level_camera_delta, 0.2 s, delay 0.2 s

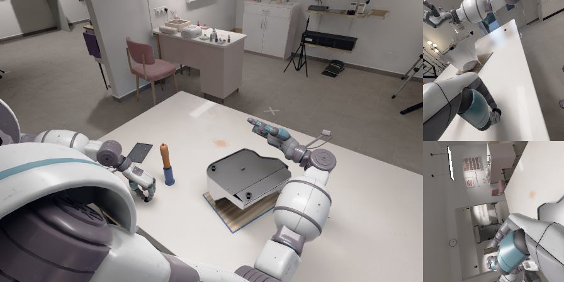R 143 487 698, -84 -53 7, -21 45 87, 13, tips 21 35 153, 23 82 155, 9 54 93. L -297 859 681, 0 100 0, -99 0 14, 0, tips 22 -43 153, 24 -71 155, 9 -55 81. Base. Camera 884, -1 63 78, 100 1 0

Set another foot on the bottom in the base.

R500500500500500500501t500500500i500499500m500500500 L502485500500500500499t501494499i501506498m500500500 B500500500
